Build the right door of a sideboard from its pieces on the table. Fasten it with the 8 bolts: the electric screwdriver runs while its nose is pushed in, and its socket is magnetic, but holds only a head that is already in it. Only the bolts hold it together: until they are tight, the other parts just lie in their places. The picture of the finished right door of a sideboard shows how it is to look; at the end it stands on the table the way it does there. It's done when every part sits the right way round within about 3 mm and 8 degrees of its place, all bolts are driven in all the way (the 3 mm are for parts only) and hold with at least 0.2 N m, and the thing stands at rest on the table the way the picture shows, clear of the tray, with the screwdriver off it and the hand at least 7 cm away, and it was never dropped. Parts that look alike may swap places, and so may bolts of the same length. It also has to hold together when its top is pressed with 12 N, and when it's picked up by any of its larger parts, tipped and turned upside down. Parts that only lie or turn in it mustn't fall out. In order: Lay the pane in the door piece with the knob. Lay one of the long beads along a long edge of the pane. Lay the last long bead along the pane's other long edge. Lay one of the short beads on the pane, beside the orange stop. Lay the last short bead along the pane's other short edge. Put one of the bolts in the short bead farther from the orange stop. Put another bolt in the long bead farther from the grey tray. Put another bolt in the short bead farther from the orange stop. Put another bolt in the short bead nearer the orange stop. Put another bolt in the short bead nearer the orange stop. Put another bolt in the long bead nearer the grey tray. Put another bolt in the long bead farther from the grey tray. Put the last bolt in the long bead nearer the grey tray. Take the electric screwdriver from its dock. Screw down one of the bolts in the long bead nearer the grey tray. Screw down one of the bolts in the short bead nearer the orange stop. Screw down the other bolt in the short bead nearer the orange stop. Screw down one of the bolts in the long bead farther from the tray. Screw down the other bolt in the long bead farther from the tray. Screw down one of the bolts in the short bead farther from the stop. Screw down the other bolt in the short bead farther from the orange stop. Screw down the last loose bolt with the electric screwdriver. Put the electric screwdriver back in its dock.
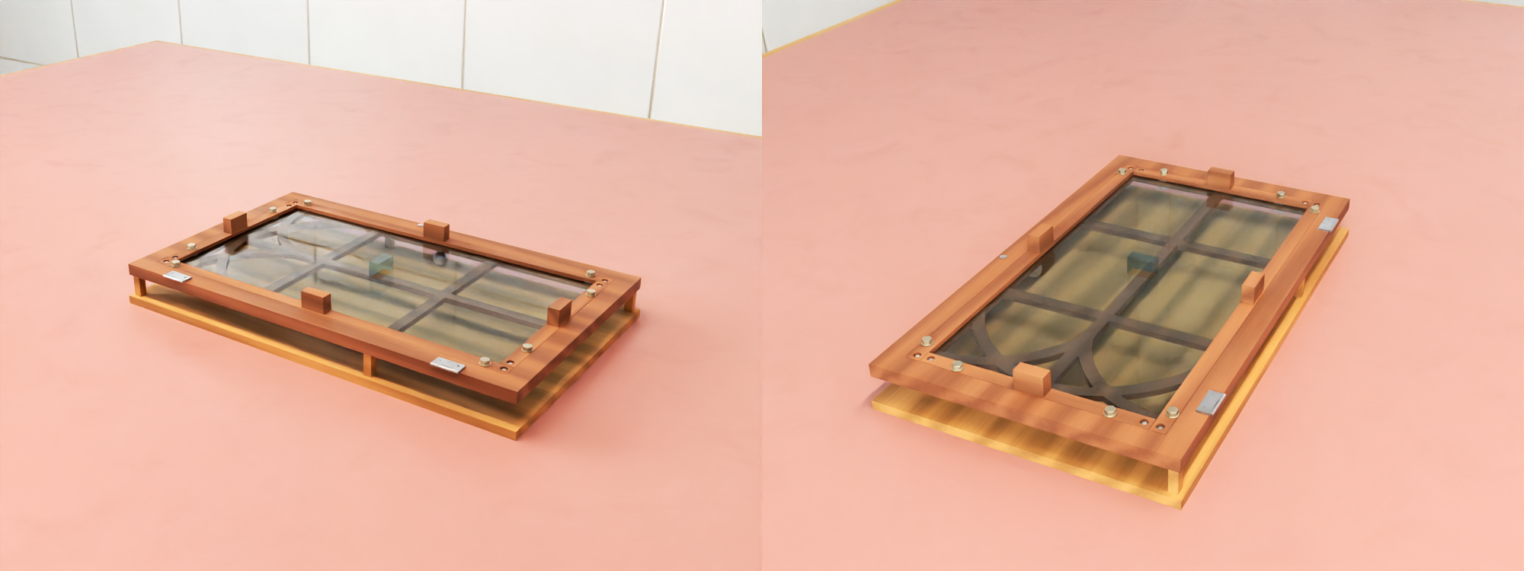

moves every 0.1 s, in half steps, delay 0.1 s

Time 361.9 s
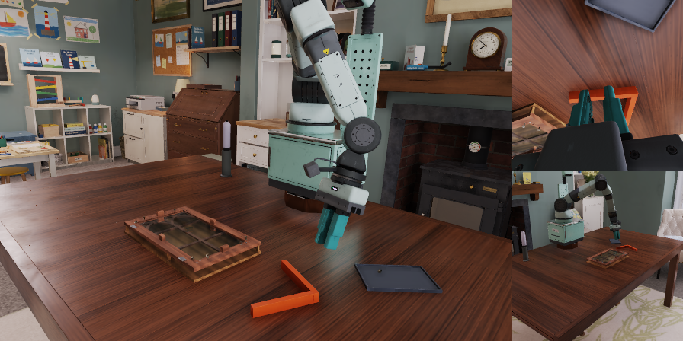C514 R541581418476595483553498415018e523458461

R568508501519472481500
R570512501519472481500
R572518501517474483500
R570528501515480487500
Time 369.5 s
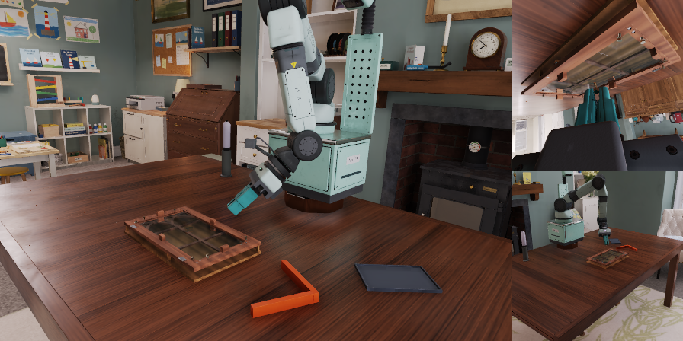C514 R486575453426567492511500401006e514456465

R429496573500528530500
R429496575502528530500
R429496575504526528500
R429498575504524526500
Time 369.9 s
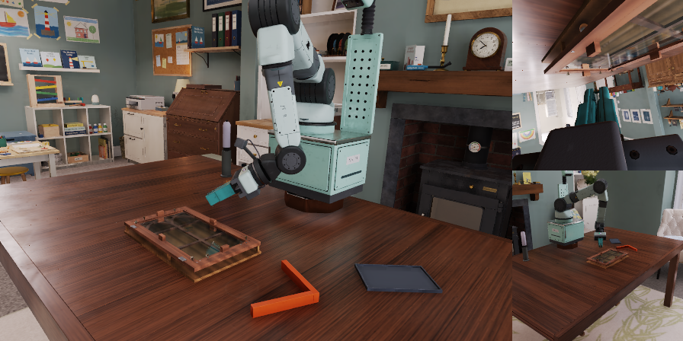C514 R473575466415552506493500400006e510464463

R433504573504520522500
R439514567503514516500e456544505
R449528550
R466538535500502504500
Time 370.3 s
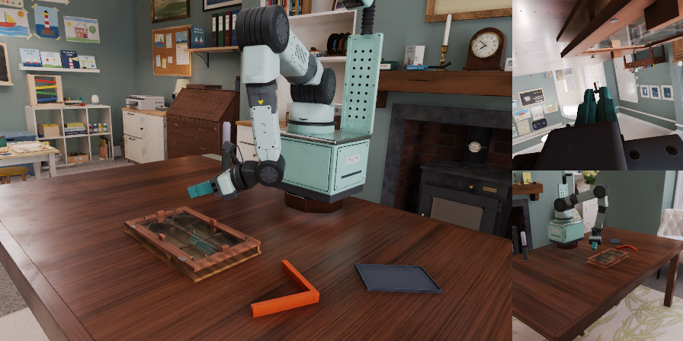C514 R458575482409536521477500403006e502474462

R483538517
R494534504
R500520500
hold
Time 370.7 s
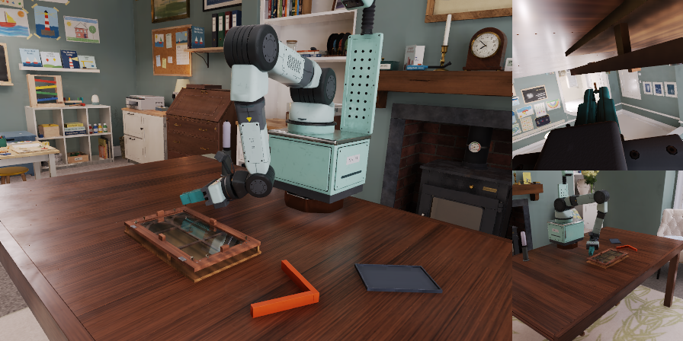C514 R452582488409533523475499403006e498483462

hold
R500500500
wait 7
R500502500
R500504500
R500504500
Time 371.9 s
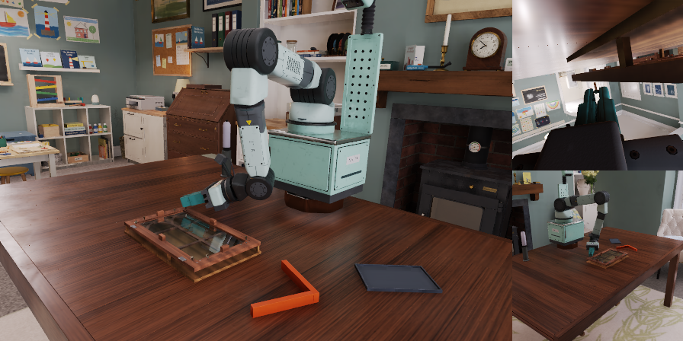C514 R452584488409534523475500403006e498484462

R500504500
R500504500
R500506500
hold
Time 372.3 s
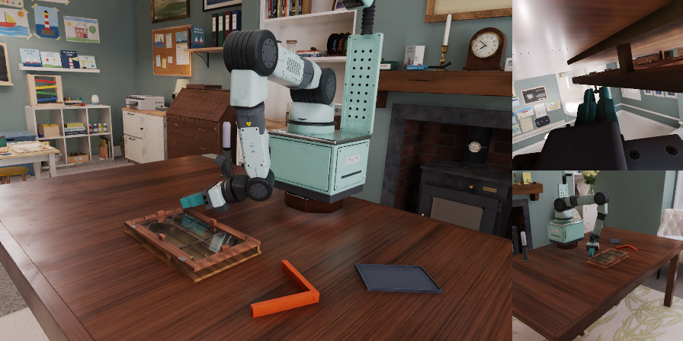C514 R452585488409534523475500403006e498485462

R500504500
hold
hold
hold
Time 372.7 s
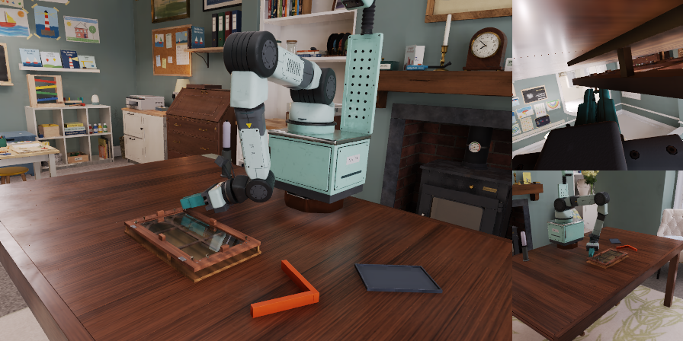C514 R452585488409533523475500403006e498486461

hold
hold
hold
hold
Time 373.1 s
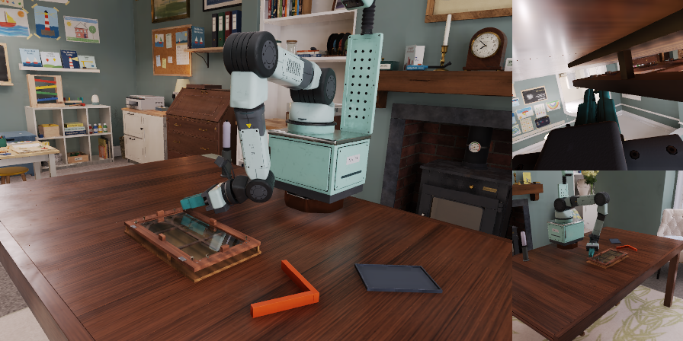C514 R452586488409534523476500403006e498486461

hold
hold
hold
hold
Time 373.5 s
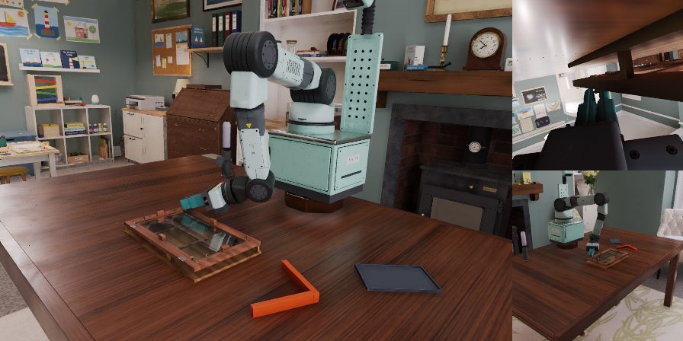C514 R452586488409534523475500403006e498486461

hold
hold
hold
hold
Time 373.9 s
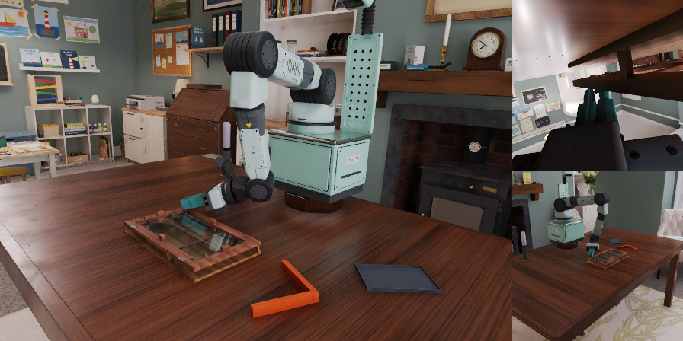C514 R452586488409534523475500403006e498486461

hold
hold
hold
hold
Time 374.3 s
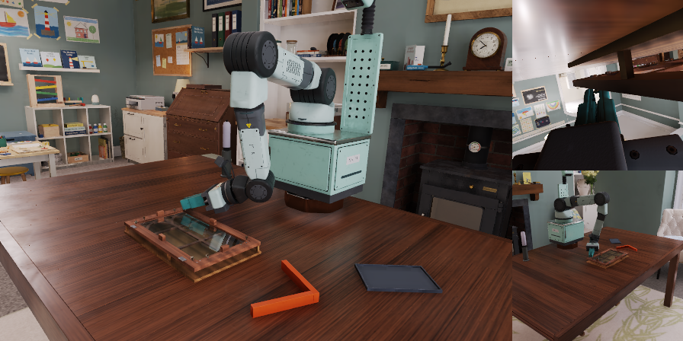C514 R452586488409534523475499403006e498486461

hold
hold
hold
hold
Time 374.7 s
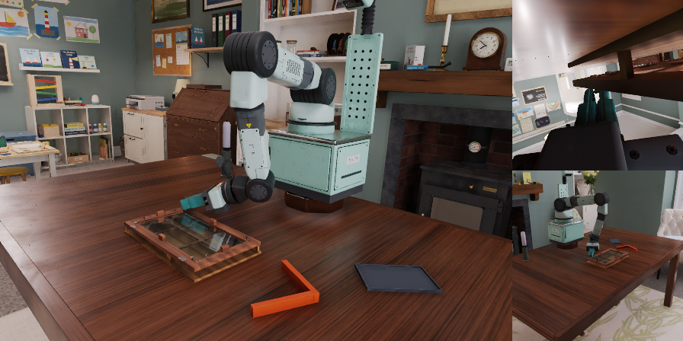C514 R452586488409534523475499403006e498486461

hold
hold
hold
hold
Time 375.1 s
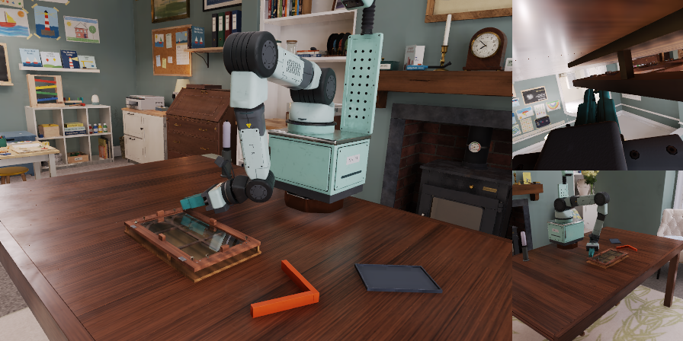C514 R452586488409534523475499403006e498486461

hold
hold
hold
hold
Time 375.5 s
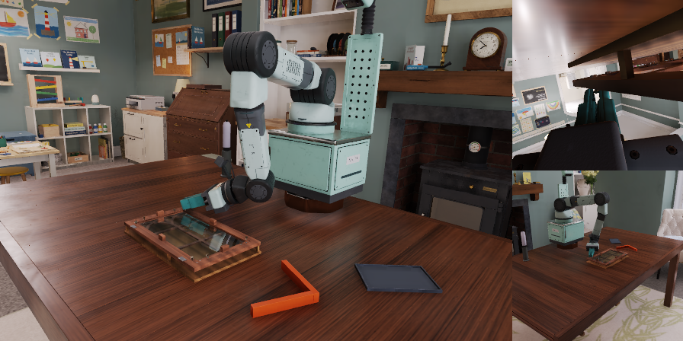C514 R452586488409534523475499403006e498486461

hold
hold
hold
hold
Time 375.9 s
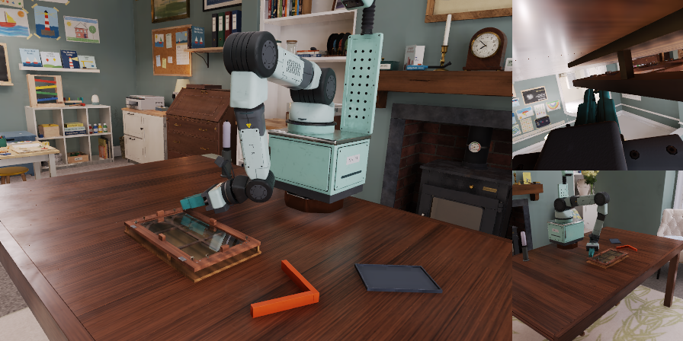C514 R452586488409534523475499403006e498486461

hold
hold
hold
hold
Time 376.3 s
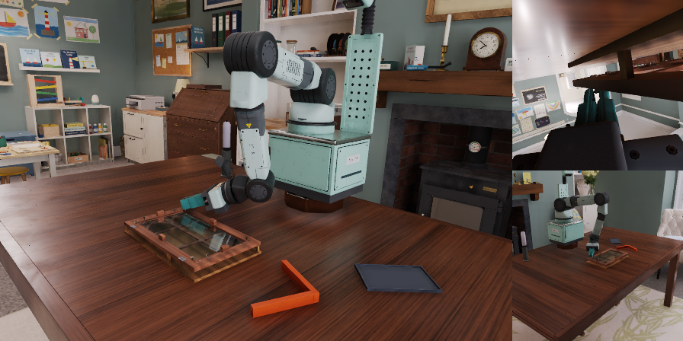C514 R452586488409534523475499403006e498486461

hold
hold
hold
hold
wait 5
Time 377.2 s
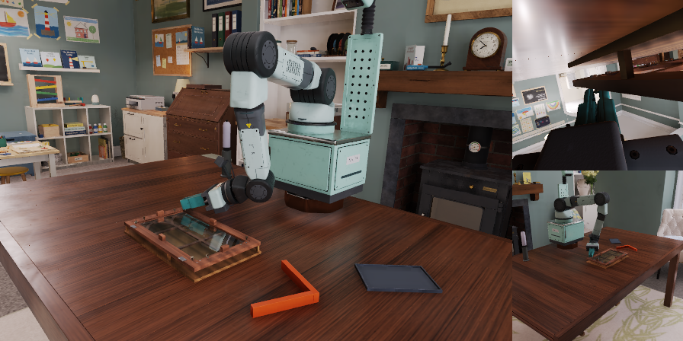C514 R452586488409534523475499403006e498486461

hold
hold
hold
hold
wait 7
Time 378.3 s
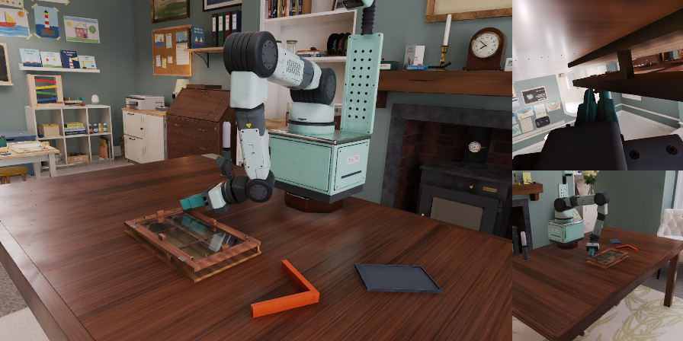C514 R452586488409534523475500403006e498486461

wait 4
R500502500
hold
R500504500500500500514
R500502500500500500505
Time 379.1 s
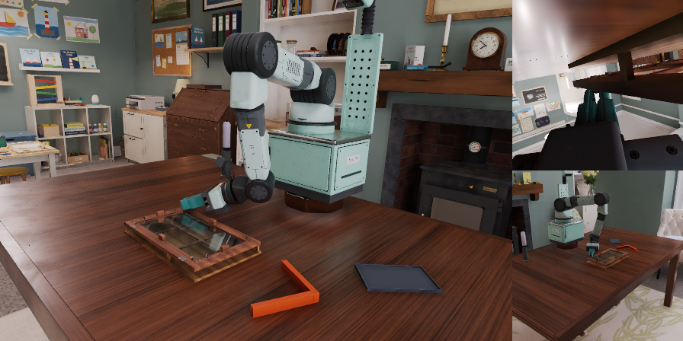C514 R452586488409534523475500403006e498486461

hold
hold
hold
hold
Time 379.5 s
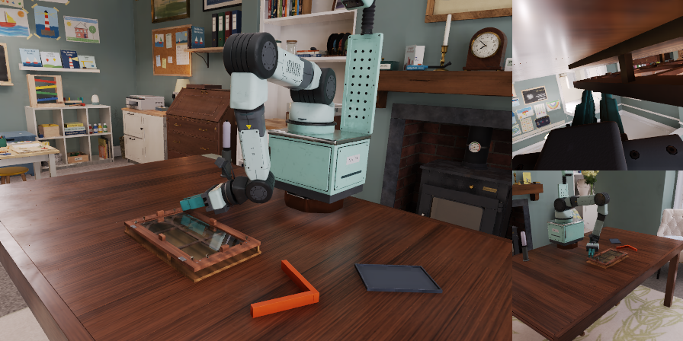C514 R452586488409534523475500403011e498486461

R500494500
R500476500
R500456504500504498500
R499434512500508496500
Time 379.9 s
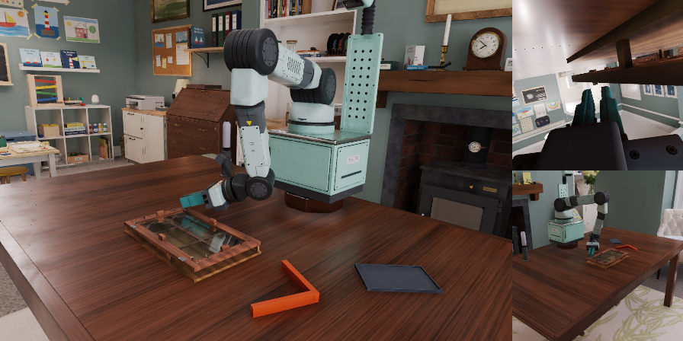C514 R452583488409534523475499403011e498484462

R494424527497514492500
R489430549495524486500
R487440567493532482500
R487458569493532482500
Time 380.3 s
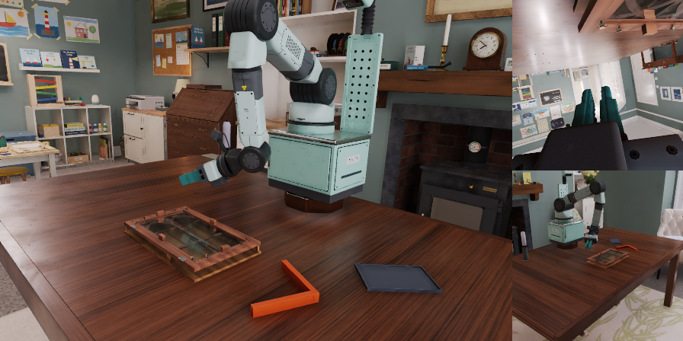C514 R451568495415541534462499407011e497465469

R487468569493534482500
R487474567491534483500
R487474567489534485540
R489476569487534485540
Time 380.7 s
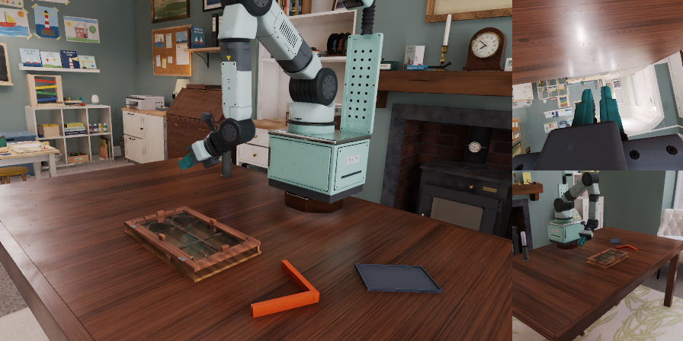C514 R448562510432554549441500419011e493450484

R489478569487534485540
R489478567487534485540e489460573
R489478567485534487500
R491478567485534489500
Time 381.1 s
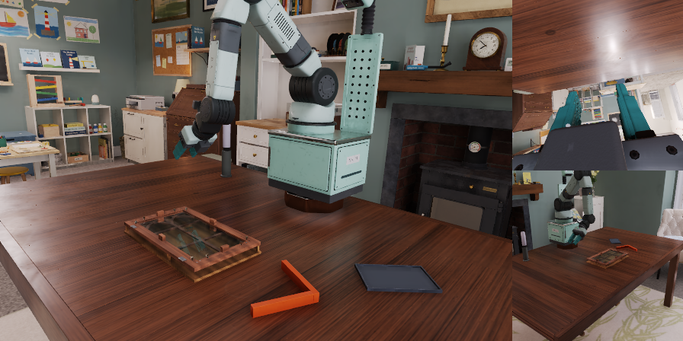C514 R446557524452566558423500436051e491440498

R495478567483534489500
R499478566483534489500
R499476570483534491500
R503476572481534491500
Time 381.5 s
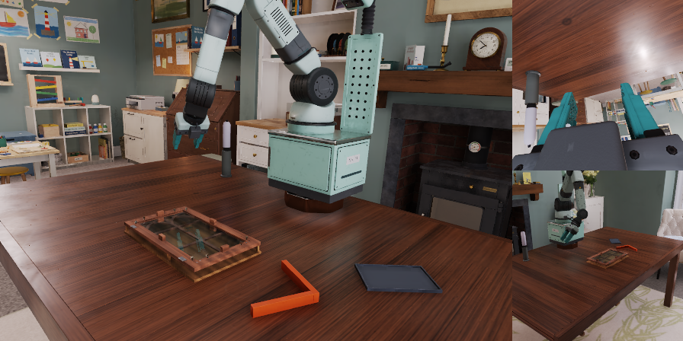C514 R445553536469574559411500454058e491433513

R505476570481534493500
R507478568482534495500
R509478568482534495500
R513476567480534497500
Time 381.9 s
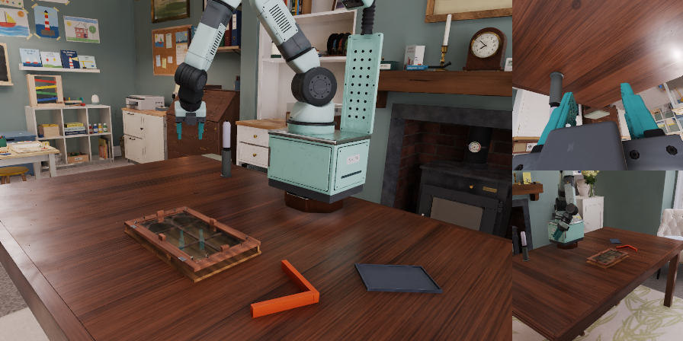C514 R446548551487583554403500478058e493428527

R517476567480534497500
R521478565480532499500
R523478567480534499500
R525476566482534501500
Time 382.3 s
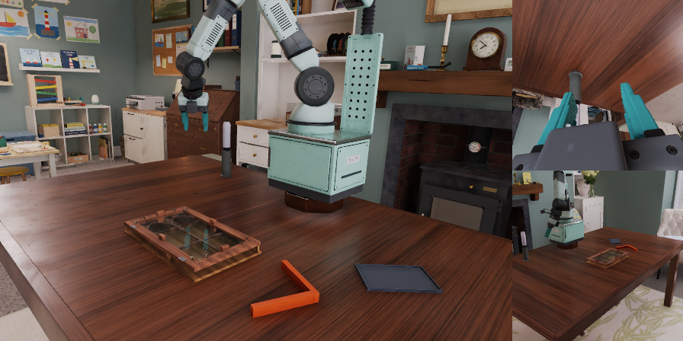C514 R449543565501591542400500502058e498425539

R527476562482534503500
R531476562480534503500
R533476562480534505500
R532478560482532507500
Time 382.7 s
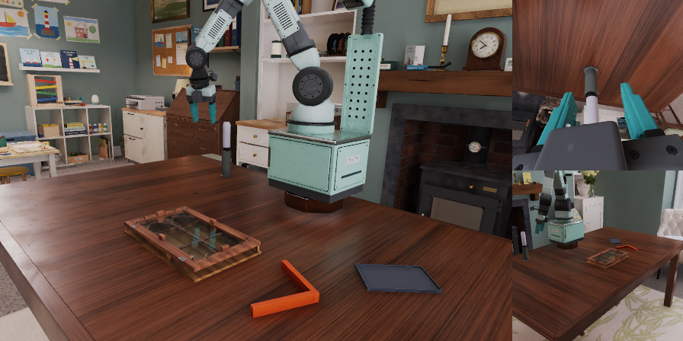C514 R455538579508596528404500527058e504422550

R532478560482532507500
R535478562482534507500
R537480562483534509500
R541480567485534511500
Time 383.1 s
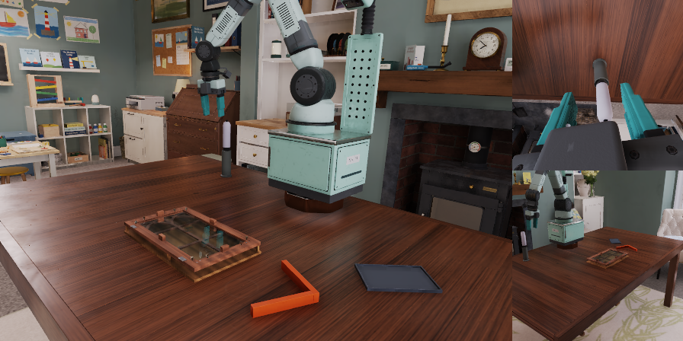C514 R462533591507599513413500549058e511420557

R543492573485532511500
R541522571489524509500
R532556560492516507500
R519580535496510502500
